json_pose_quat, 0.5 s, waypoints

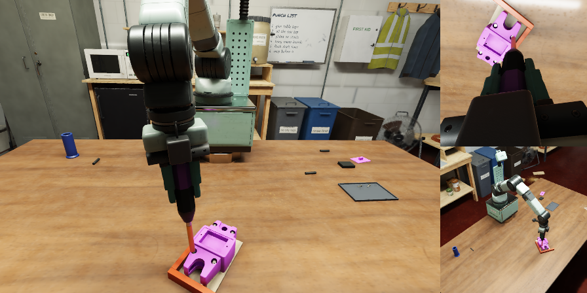R 554 -96 958, -1 8 -100, 23 -97 -8, 32. Camera 877 -56 1187, -91 6 -41, 5 100 3
{"arm": {"position": [0.554, -0.096, 0.958], "rotation": [0.039, -0.992, -0.117, 0.000], "gripper": 0.032}}

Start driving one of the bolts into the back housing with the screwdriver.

{"arm": {"position": [0.552, -0.084, 0.962], "rotation": [0.009, -0.993, -0.118, 0.000], "gripper": 0.000}}
